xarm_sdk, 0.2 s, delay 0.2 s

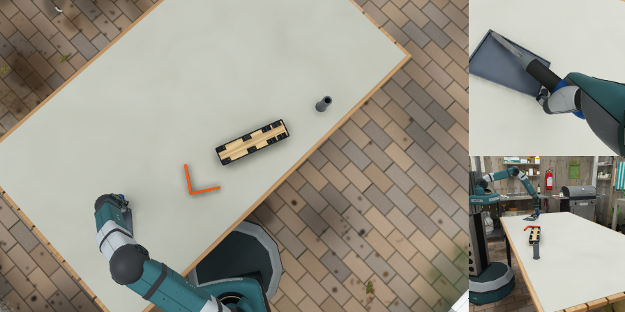R 469 336 24, -20 -50 -84, 37 76 -54, 0, tips 36 63 102, 20 35 71, 6 37 69. Base. Camera 432 -86 1386, 11 -3 -99, -22 -98 1
arm.set_servo_cartesian([468.7, 335.8, 24.2, -147.4, 2.1, 155.4])
arm.set_gripper_position(0)
arm.move_thumb(35.7, 62.9, 102.4)
arm.move_index(19.6, 35.1, 71.1)
arm.move_middle(5.6, 36.5, 68.6)
base.move(0.0, 0.0, 0.0)

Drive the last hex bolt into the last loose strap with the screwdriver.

arm.set_servo_cartesian([461.7, 340.8, 20.6, -147.1, 1.9, 155.2])
arm.move_thumb(34.2, 65.0, 101.3)
arm.move_index(20.6, 45.3, 57.2)
arm.move_middle(5.5, 44.5, 53.6)
base.move(0.1, 0.0, -0.1)
